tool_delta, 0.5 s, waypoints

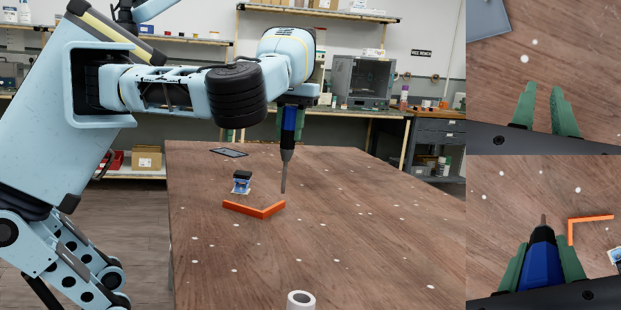R 145 173 974, 0 100 -1, -89 1 45, 33. L 7 323 1624, 0 100 0, 33 0 -94, 19. Base. Camera 422, 2 23 97, 100 -7 0

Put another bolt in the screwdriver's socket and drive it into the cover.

R409572491499500432468 L521392509500500481491
